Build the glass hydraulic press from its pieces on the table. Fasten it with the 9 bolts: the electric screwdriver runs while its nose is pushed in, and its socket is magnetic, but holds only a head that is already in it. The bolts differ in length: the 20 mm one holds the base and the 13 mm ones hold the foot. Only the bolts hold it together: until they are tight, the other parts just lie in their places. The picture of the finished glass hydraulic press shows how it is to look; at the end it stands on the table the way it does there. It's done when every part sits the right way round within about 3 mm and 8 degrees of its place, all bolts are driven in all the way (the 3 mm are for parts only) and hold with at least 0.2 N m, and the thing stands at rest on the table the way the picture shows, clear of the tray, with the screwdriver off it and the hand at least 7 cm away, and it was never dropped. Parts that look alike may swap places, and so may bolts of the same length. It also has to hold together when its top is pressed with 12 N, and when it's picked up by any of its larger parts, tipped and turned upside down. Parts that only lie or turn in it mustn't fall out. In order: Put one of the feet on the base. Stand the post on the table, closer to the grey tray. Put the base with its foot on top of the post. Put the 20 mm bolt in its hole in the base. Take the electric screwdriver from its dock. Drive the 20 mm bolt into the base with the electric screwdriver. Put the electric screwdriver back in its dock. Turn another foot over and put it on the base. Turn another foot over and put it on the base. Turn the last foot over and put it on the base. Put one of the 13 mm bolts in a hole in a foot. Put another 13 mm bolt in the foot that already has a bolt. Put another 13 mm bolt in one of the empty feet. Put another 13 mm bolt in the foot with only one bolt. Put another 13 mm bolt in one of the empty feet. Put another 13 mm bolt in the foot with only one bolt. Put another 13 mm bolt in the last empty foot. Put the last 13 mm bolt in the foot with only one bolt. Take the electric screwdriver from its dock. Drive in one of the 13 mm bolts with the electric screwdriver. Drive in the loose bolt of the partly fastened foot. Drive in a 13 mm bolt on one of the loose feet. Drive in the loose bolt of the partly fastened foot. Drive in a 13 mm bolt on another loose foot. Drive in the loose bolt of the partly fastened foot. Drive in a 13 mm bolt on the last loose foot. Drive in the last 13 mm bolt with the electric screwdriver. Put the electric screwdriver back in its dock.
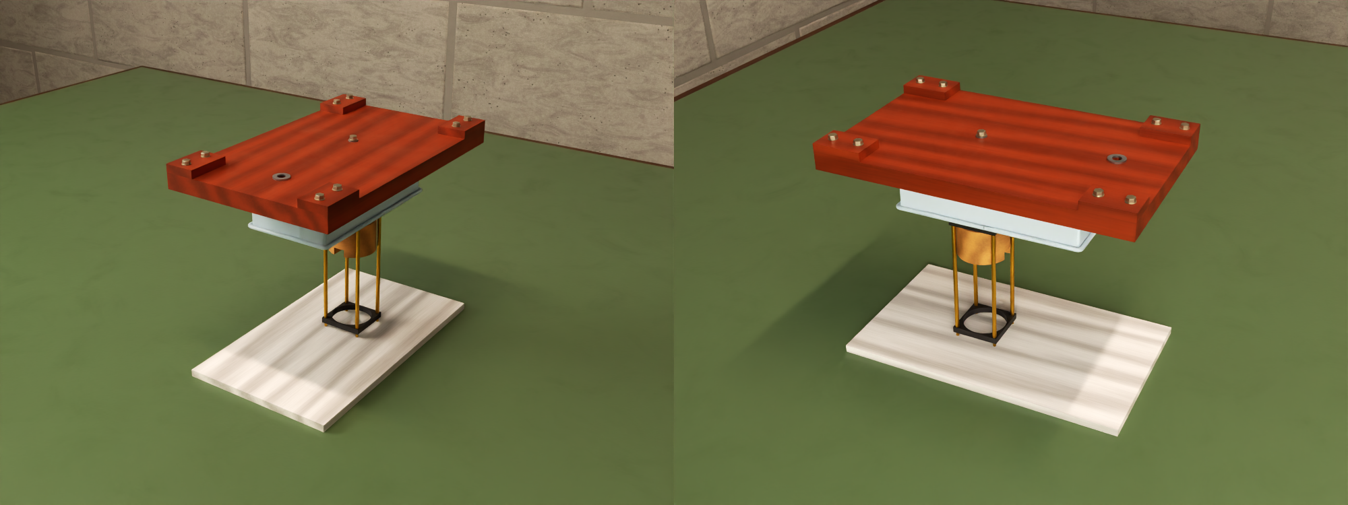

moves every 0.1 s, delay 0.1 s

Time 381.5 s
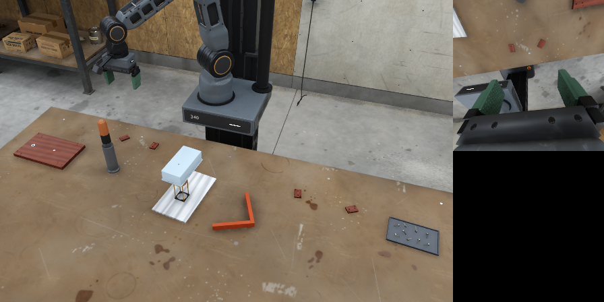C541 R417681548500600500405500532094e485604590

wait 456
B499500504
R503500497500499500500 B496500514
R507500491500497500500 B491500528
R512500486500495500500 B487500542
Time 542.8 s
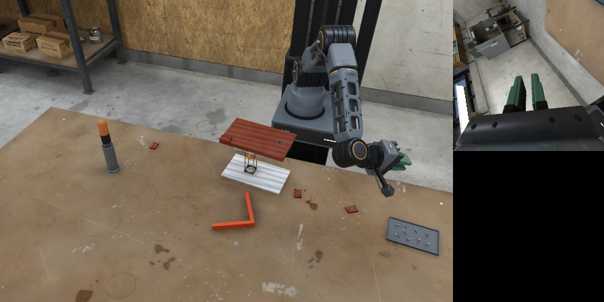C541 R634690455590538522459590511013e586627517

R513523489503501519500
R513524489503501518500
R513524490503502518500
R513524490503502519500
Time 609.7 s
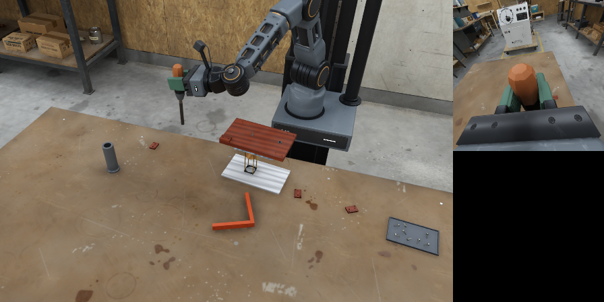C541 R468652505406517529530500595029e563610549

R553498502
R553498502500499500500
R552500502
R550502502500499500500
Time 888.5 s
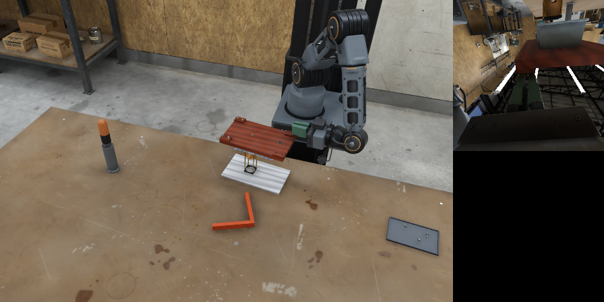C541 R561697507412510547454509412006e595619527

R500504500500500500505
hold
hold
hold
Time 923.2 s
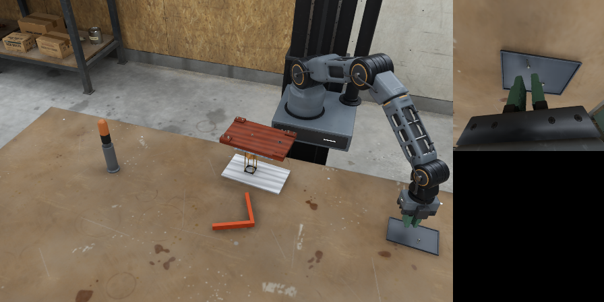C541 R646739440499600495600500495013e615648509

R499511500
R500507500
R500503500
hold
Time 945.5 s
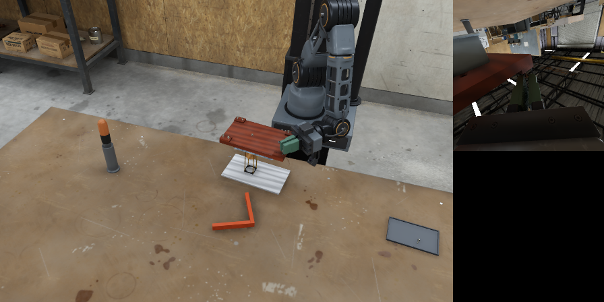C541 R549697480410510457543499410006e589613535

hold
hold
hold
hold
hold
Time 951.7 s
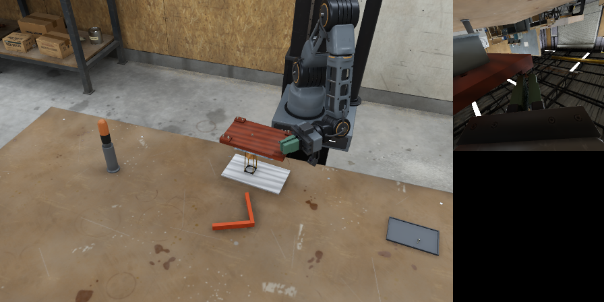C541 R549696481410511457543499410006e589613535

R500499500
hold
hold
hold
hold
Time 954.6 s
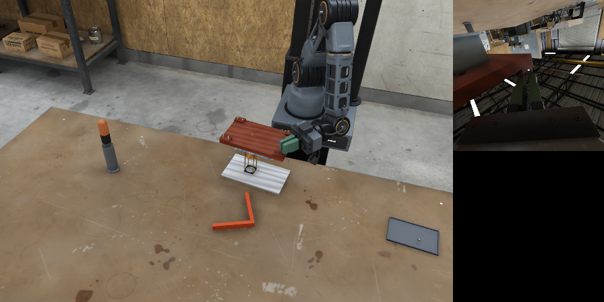C541 R549697480411514457543499410006e589612536

hold
R500500500
hold
hold
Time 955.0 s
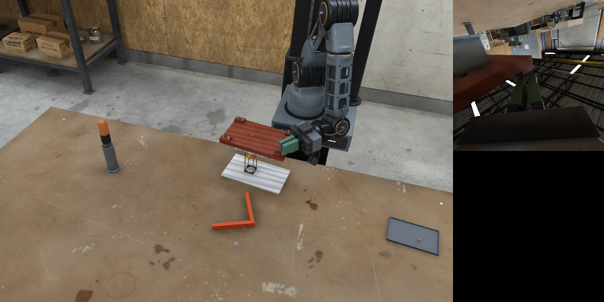C541 R549697480411514457543499410006e589613536

R500501500
R500503500
R501503500500500499514
R501502500500500499504
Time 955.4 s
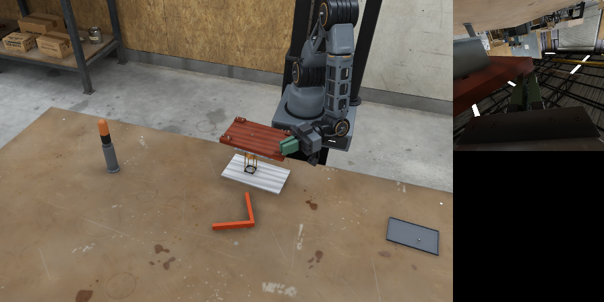C541 R549698480411514457543499410006e589613535

R501500500500500500500
hold
R500500500
hold
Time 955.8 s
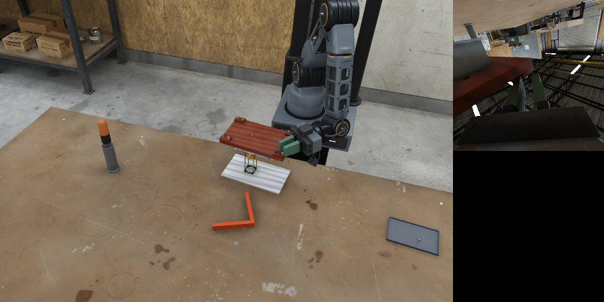C541 R549698480411514457543499410011e589613535

hold
hold
hold
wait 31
R501498500
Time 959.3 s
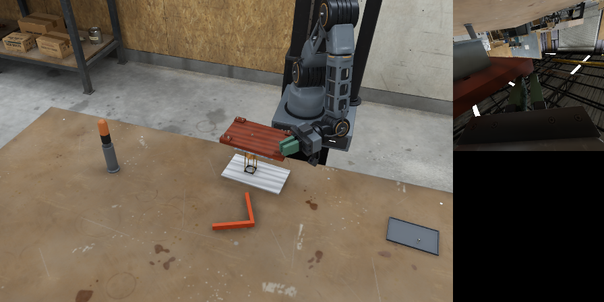C541 R549698480411514457543499410010e589613535

R502495501
R503490502
R505488501
R510490497501499499500
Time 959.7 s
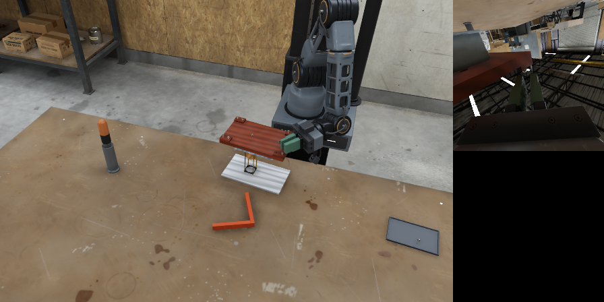C541 R550695481411514457543498410010e589612537

R516494492501498499503
R522499487502497499500
R528503483502496498500
R532506481502496498500
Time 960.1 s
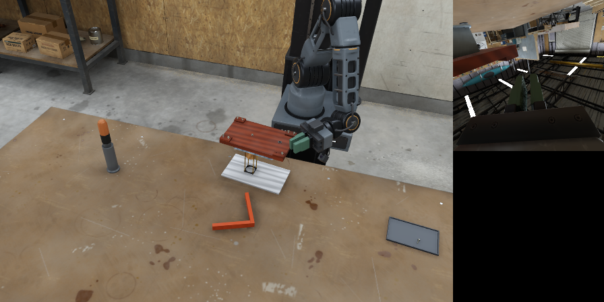C541 R558693477413516454546500411011e591611540

R535508479502496498500
R537510477503495497500
R539512476503494497500
R542515476503494497500
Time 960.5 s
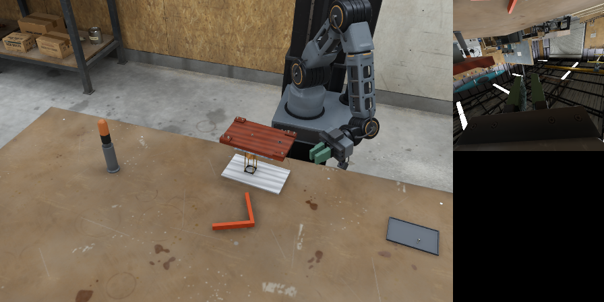C541 R573697467416521449552501415013e598614536

R544518475503494497500
R545518474503494497500
R545518474503493497500
R545520475503493496500
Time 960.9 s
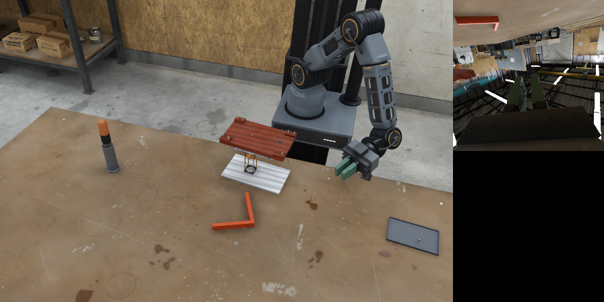C541 R592704457422527444559503419013e607621529

R545520476503493496500
R545520476503493497500
R545520476502493497500
R545520477502494496500
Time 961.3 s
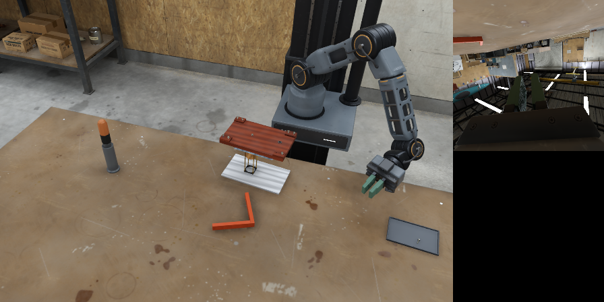C541 R611713446429533438567503426013e616630523

R544520479503494496500
R542520481503493496500
R540521482502493497500
R538521483502494497500
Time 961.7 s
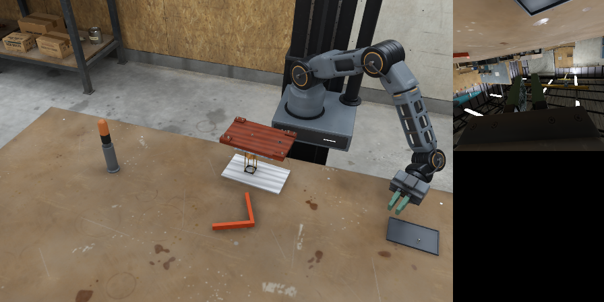C541 R630722438437539433573502432013e624641519

R535520485502495497500
R531518487502495497500
R528518488501495497500
R522518490501496498500
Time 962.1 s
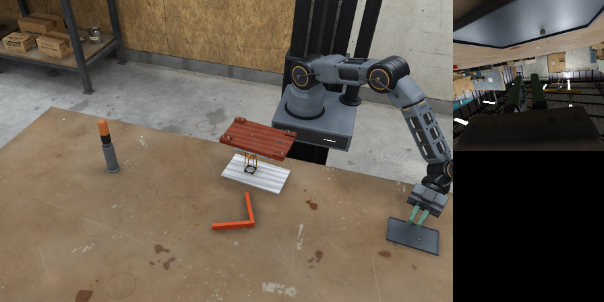C541 R645730431443543430578501437013e631653517

R516518493501497498500
R509516497
R503515499
R500512500
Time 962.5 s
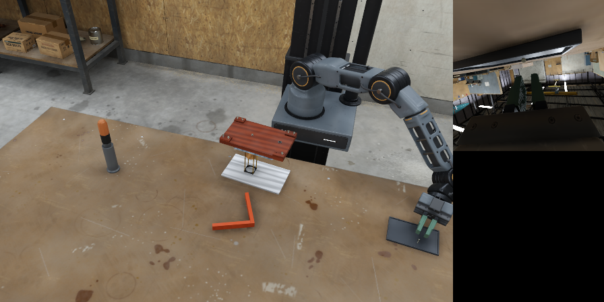C541 R651737429446545429580500440013e634662516

R499509500
R500505500
R500502500
hold
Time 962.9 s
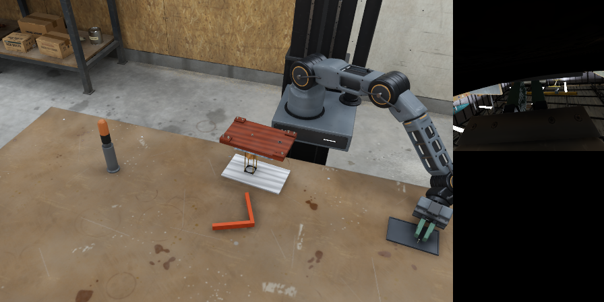C541 R651741429446545429580500440013e634665515

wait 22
R500501500
R499503500
R499505500
R500505500
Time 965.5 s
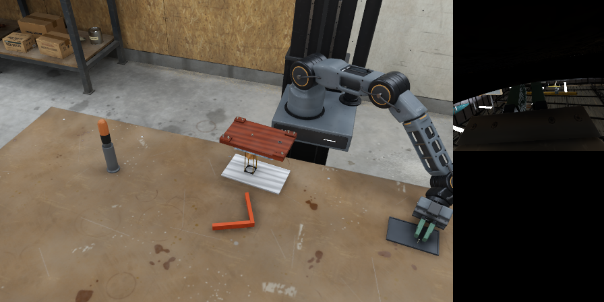C541 R651741429446545429580500440013e634666515

R500503500
hold
hold
R500500500500500500487
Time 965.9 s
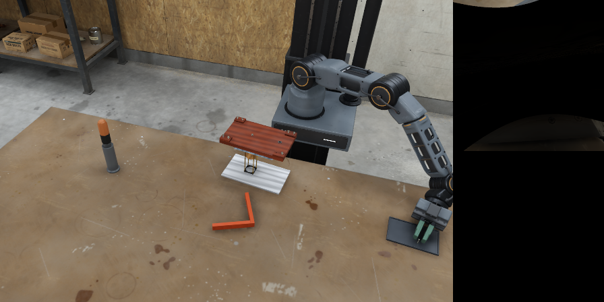C541 R650743429446545429580500440013e634667515

hold
hold
hold
hold
hold
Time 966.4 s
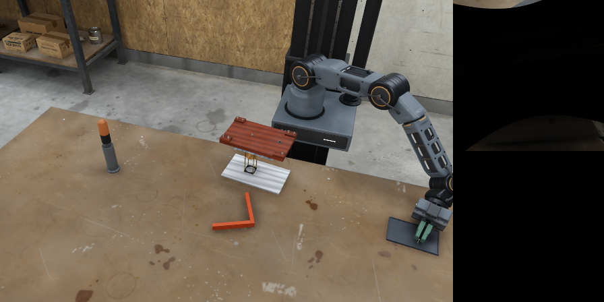C541 R650743429446545429580500440006e634667515

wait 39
R500498500
R500495500
R501491500
R499488500
R494486502502502498500
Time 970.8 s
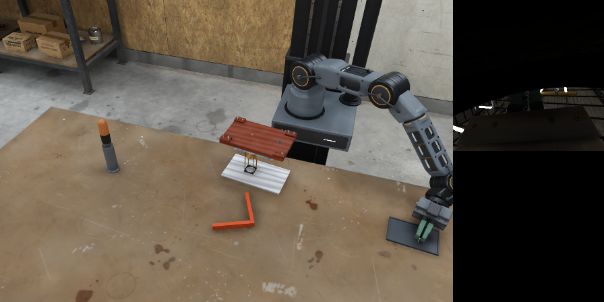C541 R651741429446545429580500440006e634666515

R487484504504504495500
R481482505506505493500
R475481506508506492500
R471479507508508491500
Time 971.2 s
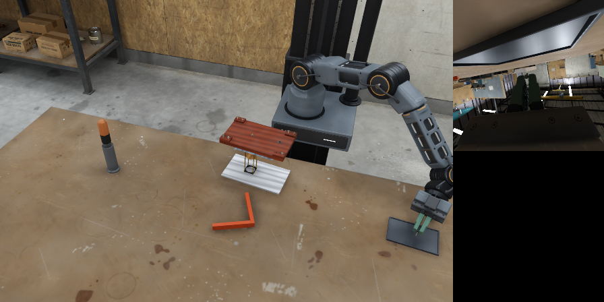C541 R646734430446552433577498436006e631656516

R469478508508508490500
R467479510509509489500
R464479512509509489500
R462479513509510488500
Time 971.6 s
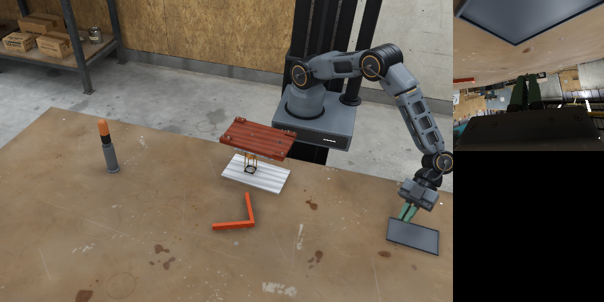C541 R633725434448567447569496428006e621641517

R460478514509510488500
R459478516508510488500
R458479517508510488500
R458480518508510488500
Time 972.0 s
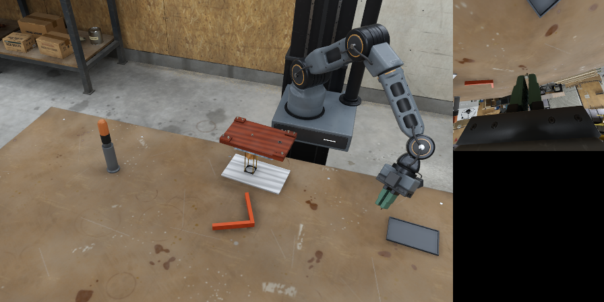C541 R616716440455581463557494418006e608628522

R457481518508510487500
R457481519507510487500
R457481520506510487500
R458481522506510487500
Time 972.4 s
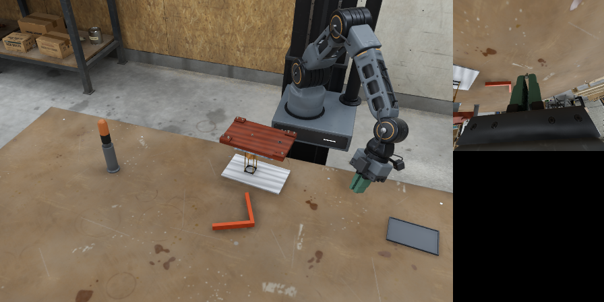C541 R598708448468592477544493410006e596618529

R458482522506510487500
R458483522506510487500
R458483523506510487500
R459484524505509487500
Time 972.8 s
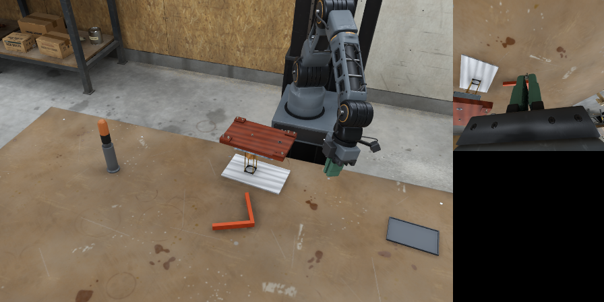C541 R580700458484598489529493404006e585612538

R460485524505509487500
R461487524504509488500
R463489524504508488500
R465493525503507487500
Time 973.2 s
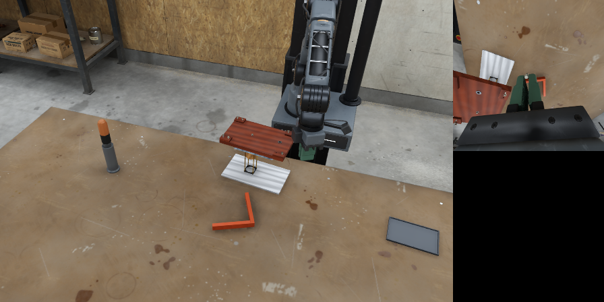C541 R563694468503600496514496401006e578609545

R468496523503507488500
R470500521503506489500
R473504519502505490500
R477509516502505491500
